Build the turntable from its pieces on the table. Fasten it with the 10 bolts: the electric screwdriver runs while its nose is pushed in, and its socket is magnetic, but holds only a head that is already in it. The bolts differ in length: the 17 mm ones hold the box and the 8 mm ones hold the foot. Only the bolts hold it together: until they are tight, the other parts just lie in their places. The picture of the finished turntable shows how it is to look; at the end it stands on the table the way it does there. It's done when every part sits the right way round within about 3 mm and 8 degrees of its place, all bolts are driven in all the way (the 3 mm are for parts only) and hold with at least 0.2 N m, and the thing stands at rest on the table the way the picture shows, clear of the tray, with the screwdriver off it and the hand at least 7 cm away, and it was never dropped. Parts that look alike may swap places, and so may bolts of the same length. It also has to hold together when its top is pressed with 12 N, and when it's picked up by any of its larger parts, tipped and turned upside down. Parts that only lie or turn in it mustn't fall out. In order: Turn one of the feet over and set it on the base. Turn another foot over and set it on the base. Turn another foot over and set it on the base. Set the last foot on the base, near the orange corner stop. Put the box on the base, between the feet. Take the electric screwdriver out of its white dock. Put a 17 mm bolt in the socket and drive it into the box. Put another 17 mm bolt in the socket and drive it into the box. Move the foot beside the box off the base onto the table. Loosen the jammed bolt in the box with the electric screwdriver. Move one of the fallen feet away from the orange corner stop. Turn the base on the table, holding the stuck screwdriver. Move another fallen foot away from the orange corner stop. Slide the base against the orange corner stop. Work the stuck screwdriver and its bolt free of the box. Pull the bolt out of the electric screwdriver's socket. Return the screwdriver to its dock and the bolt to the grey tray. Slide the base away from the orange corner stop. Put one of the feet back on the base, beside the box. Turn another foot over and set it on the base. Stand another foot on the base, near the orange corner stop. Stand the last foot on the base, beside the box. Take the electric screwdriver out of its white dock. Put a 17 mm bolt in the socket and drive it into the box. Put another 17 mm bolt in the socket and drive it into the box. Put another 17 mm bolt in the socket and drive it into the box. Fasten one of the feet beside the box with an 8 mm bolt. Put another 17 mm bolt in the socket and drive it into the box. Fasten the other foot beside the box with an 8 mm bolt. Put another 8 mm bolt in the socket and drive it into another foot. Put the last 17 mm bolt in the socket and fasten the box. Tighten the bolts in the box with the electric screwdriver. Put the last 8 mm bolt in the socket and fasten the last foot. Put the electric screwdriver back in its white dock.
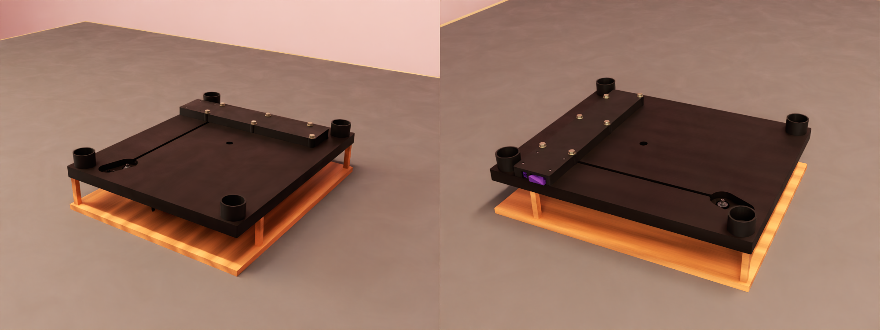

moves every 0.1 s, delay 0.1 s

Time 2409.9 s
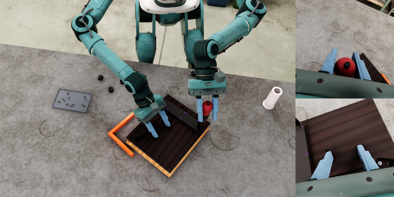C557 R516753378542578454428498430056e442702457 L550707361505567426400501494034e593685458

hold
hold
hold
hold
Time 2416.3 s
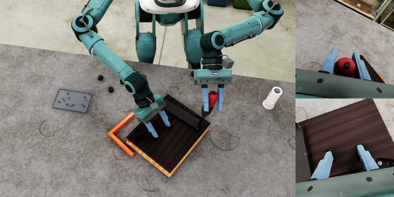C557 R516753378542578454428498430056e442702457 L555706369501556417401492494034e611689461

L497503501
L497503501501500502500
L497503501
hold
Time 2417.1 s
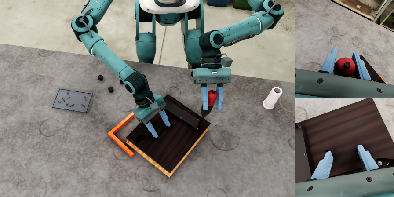C557 R516753378542578454428498430056e442702457 L554706370501554416400492494034e611689461

hold
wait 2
L498503499
hold
hold
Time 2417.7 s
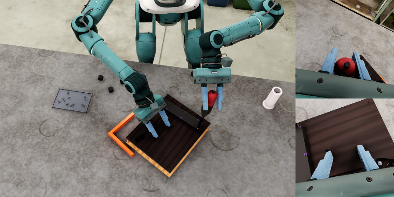C557 R516753378542578454428498430056e442702457 L554706370501554416400492495034e611689461

hold
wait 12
L496503500502500501500
L494502501501500501500
L493502502500500500500
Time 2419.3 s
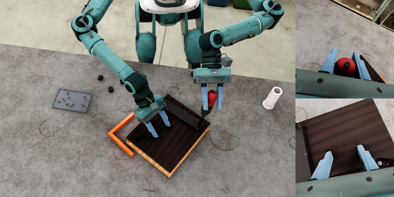C557 R516753378542578454428498430056e442702457 L554706370501554416400493494034e611689461

L493502503500500500500
L492501503500500500500
L492501503500500501500
L492501502501500501500
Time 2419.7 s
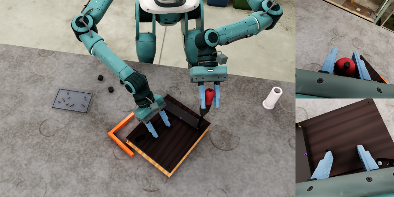C557 R516753378542578454428498430056e442702457 L552705372504551414400497494034e610689461

L494501501
L495501500502501502500
hold
L495501499502501502500
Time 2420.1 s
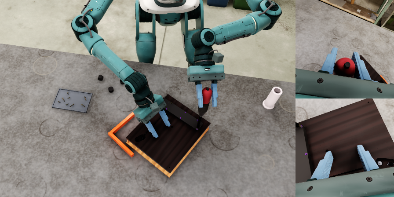C557 R516753378542578454428498430056e442702457 L551705372504550413400498494034e609689461

L495501499
L495501499501500502500
hold
L496501499
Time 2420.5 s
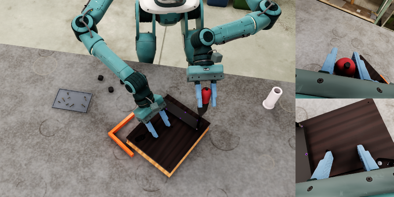C557 R516753378542578454428498430056e442702457 L550705372505550413400499494034e608689460

L496502499502500501500
hold
L496502499
hold
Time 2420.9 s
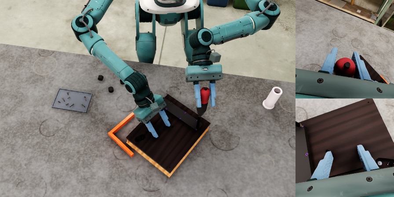C557 R516753378542578454428498430056e442702457 L549705372505549413400500494034e607688460

hold
L497502500502501502500
hold
hold
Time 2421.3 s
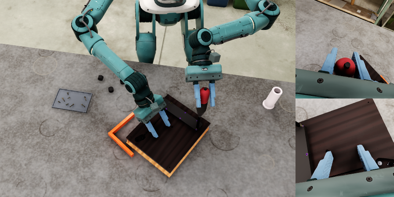C557 R516753378542578454428498430056e442702457 L549705373505549413400500494034e607688460

L498502499502500502500
hold
hold
hold
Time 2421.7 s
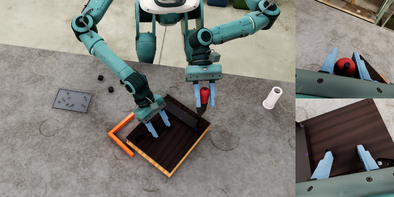C557 R516753378542578454428498430056e442702457 L549705373505549413400500494034e607688460

hold
hold
hold
hold
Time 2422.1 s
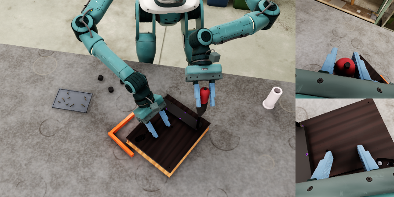C557 R516753378542578454428498430056e442702457 L549705373505549413400500494034e607688460

hold
hold
hold
hold
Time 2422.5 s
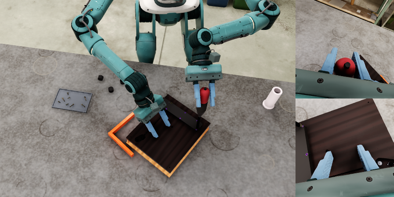C557 R516753378542578454428498430056e442702457 L549705373505549413400500494034e607688460

hold
hold
hold
hold
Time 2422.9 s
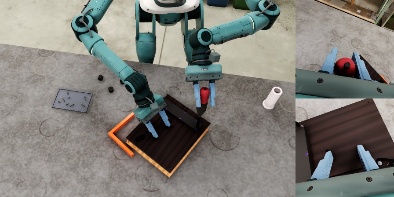C557 R516753378542578454428498430056e442702457 L549705373505549413400500494034e607688460

hold
hold
L498501499
L498500499501500501500
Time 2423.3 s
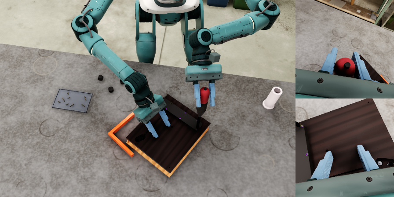C557 R516753378542578454428498430056e442702457 L549705373505549413400500494034e607688460

L499499498
L499499498500501500518
L500499498
hold
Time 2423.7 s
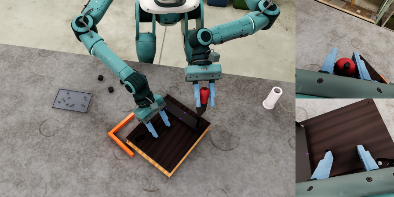C557 R516753378542578454428498430056e442702457 L549705373505549413400500495035e607688460

hold
L500502498
hold
hold
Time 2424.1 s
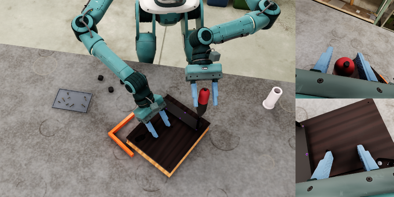C557 R516753378542578454428498430056e442702457 L549704373505549413400500495052e608688460

L500504497
L500507496
L499508495500499500500
L499508495499499501500
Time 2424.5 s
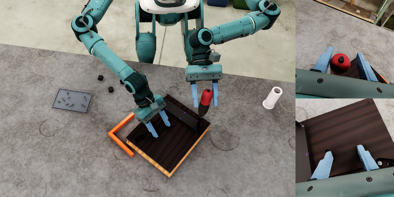C557 R516753378542578454428498430056e442702457 L549705372505549413400500494052e607689460

L500506497
hold
hold
hold
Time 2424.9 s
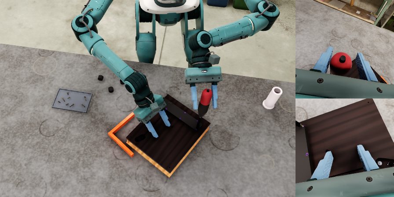C557 R516753378542578454428498430056e442702457 L549707372505548412400499494052e607690460

hold
hold
hold
hold
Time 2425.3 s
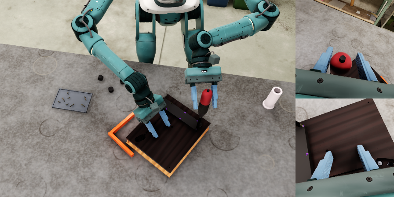C557 R516753378542578454428498430056e442702457 L549707372505548412400499494052e607690460

hold
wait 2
L501502497501500500500
L503502496502501501500
L504502495503501502500
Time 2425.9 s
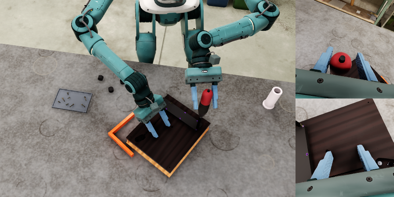C557 R516753378542578454428498430056e442702457 L550707371504549413400499494052e608689460

L504503496503500503500
L502503497
hold
hold
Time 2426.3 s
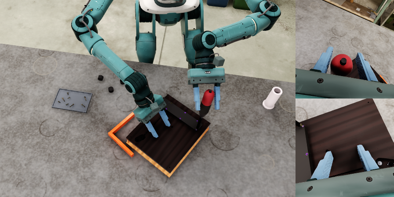C557 R516753378542578454428498430056e442702457 L551707371503551414400496494052e608690460

L500502498500500500460
L500502498500500500460
L499502498501500500461
hold
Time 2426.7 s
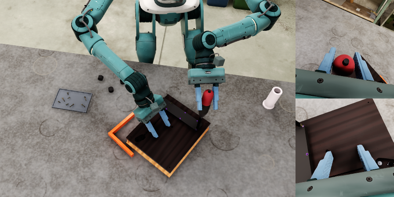C557 R516753378542578454428498430056e442702457 L551707371503551414400496494035e608690460

L500502498500500500500
L500502498
hold
hold
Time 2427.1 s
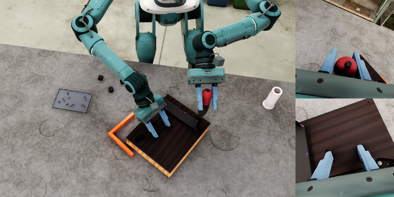C557 R516753378542578454428498430056e442702457 L551707371503551414400496494035e608690460

hold
hold
hold
hold
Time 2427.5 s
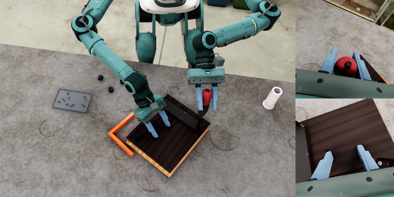C557 R516753378542578454428498430056e442702457 L551707371503551414400496494035e608690461

hold
hold
hold
hold
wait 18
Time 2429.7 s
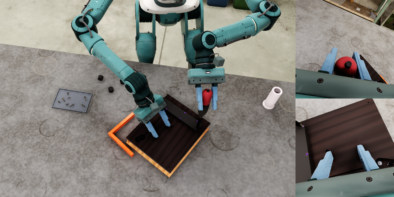C557 R516753378542578454428498430056e442702457 L551707371503551414400496494035e608690460

hold
hold
hold
hold
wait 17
